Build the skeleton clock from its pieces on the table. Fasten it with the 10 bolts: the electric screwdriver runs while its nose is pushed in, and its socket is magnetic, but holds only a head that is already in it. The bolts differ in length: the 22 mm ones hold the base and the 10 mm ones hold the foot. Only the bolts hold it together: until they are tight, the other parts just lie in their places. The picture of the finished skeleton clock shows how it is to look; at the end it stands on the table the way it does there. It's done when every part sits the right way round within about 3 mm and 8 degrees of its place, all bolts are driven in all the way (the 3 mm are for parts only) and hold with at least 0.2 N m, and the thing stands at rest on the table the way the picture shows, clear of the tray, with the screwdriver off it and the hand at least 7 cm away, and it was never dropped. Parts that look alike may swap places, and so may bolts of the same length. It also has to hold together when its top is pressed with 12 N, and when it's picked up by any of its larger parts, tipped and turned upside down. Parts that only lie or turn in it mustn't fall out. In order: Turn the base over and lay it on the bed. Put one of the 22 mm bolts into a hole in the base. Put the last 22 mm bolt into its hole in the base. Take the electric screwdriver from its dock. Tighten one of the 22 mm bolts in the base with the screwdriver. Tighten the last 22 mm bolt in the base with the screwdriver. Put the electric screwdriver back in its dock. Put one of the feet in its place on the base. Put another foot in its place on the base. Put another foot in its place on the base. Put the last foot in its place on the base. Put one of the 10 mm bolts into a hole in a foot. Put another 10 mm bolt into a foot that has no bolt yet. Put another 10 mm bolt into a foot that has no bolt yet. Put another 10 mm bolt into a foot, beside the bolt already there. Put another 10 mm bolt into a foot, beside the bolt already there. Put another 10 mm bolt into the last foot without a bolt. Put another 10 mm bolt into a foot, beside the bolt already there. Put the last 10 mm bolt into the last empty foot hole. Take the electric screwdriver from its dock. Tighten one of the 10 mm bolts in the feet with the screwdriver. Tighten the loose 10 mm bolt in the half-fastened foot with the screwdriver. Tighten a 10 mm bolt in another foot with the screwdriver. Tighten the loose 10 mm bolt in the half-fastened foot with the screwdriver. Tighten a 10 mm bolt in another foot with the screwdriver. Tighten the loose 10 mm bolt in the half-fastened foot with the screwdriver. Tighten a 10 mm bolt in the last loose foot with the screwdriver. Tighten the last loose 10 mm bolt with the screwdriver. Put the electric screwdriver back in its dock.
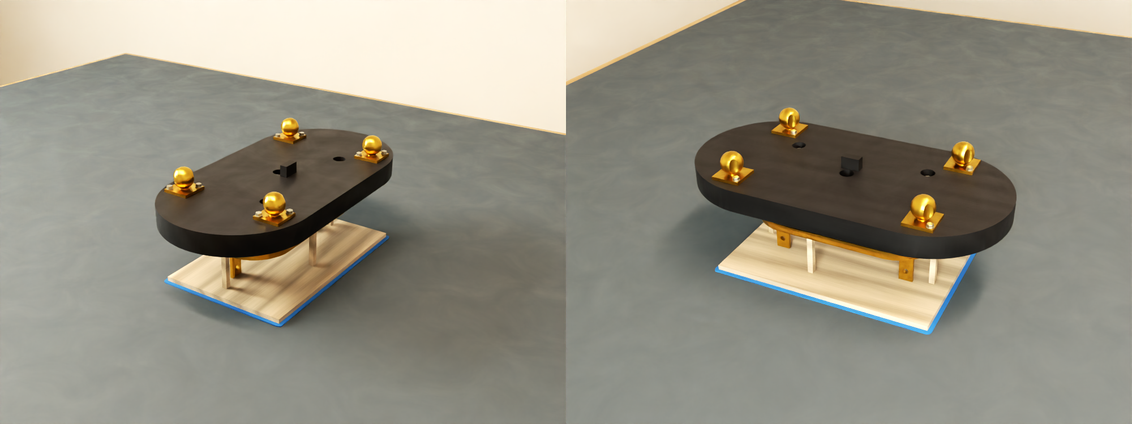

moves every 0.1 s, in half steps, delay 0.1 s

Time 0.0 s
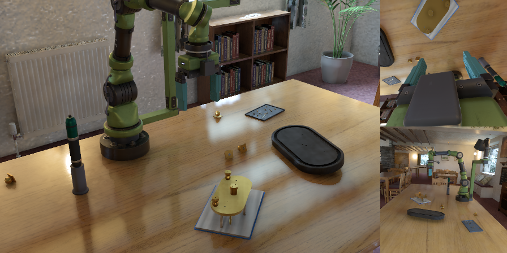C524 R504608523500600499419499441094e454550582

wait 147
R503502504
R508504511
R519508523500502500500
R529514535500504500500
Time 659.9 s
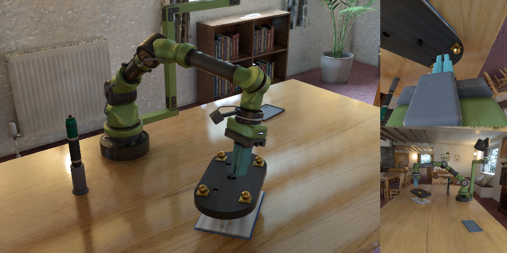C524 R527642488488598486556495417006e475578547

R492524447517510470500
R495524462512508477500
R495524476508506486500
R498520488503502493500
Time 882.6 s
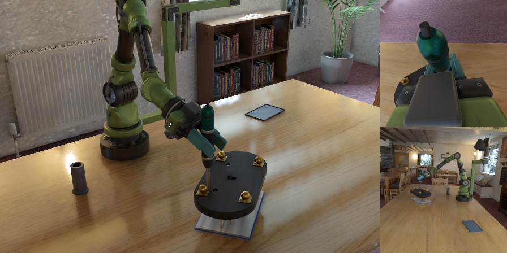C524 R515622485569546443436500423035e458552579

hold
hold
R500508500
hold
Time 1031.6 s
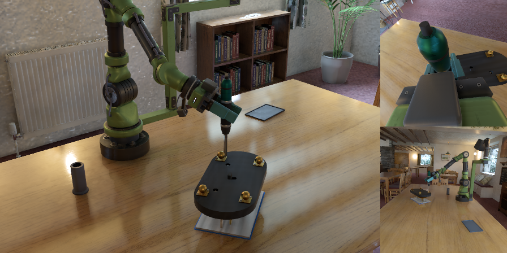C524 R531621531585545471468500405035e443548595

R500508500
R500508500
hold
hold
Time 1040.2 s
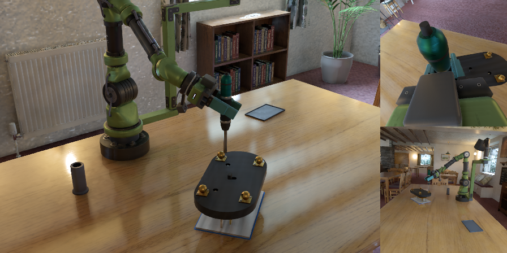C524 R530617531585545472468501405035e440548597

R480486490
R480498490
R482512493
R487518494
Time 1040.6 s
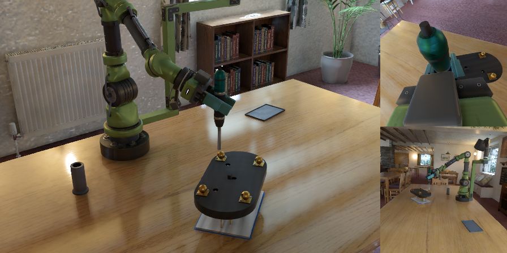C524 R526614529584545471468500405035e438548599

R493518497
R498514500
R500508502
R500504502
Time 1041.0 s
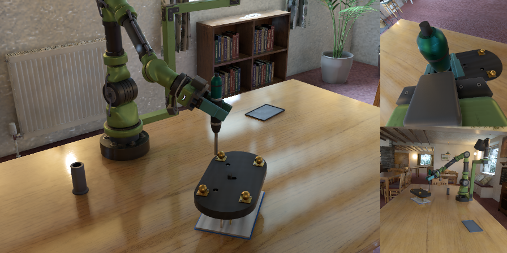C524 R524618528585545471468500405035e439548597

hold
R500500500
hold
hold
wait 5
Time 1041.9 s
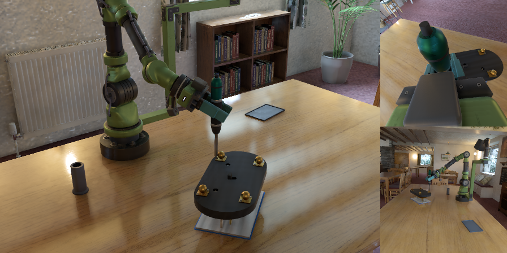C524 R524618528585545471468500405035e440548597

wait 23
R502500498502500500500
R501500494504498499500
R500502492506500499500
R500502490508500500500
R500502490508500500500
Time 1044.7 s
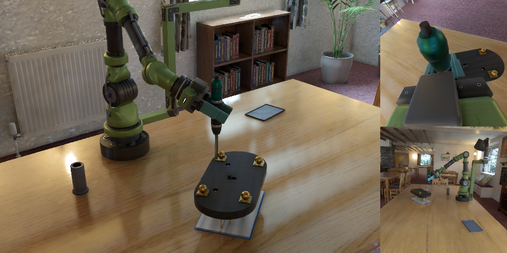C524 R524619527585545473468503405035e441548596

R500502490508500500500
R500502492508500498500
R500504492506500499500
R501504494504500499500
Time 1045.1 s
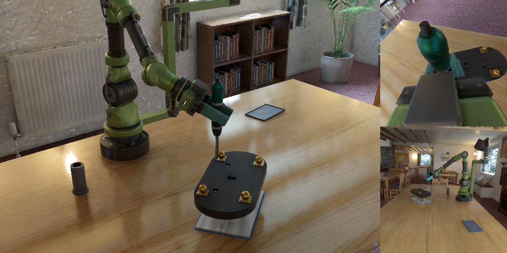C524 R524619525585547476468508406035e443548593

R500504500
R499502506494500501500
R500502512490500500500
R501502516488500500500
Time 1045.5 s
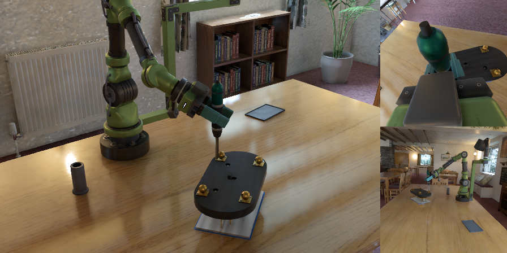C524 R524620525585547476468509406035e444548593

R501502518488500502500
R502502512492500502500
hold
R500506502
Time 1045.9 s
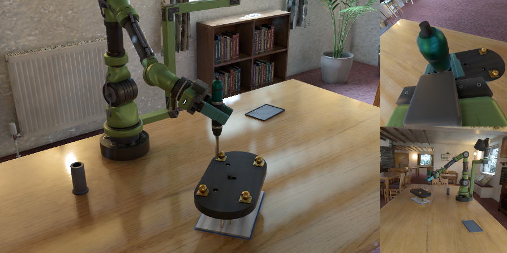C524 R524620527585545472468501405035e441548596

hold
R500506500
hold
R500508500
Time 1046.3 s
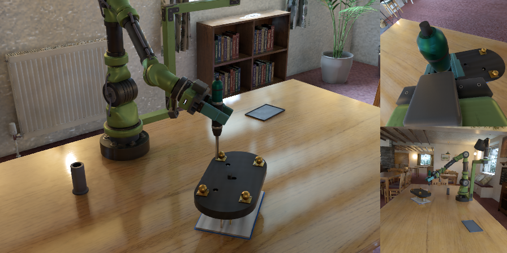C524 R524620527585545472468501405035e441548595

hold
R502508500
hold
hold
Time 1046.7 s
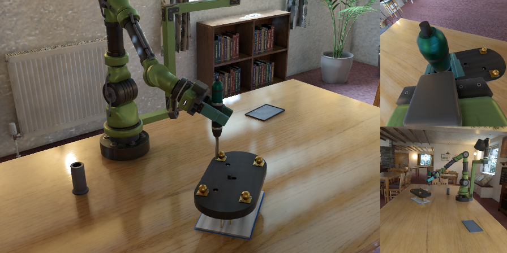C524 R524621527585545472468501405035e442548595

R500506500
hold
R502506500
hold
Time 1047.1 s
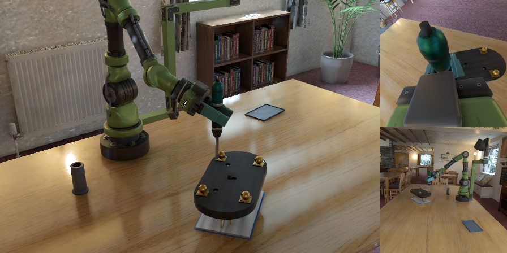C524 R524621527585545472468501405035e442548595

hold
hold
hold
hold
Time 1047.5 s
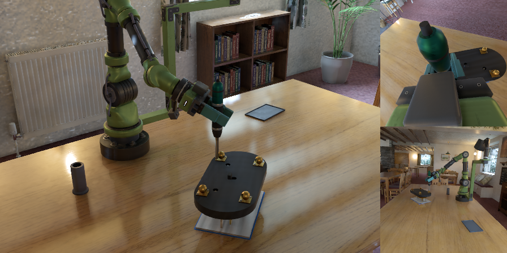C524 R524621527585546472468501405035e442548595

hold
R500506500
hold
hold
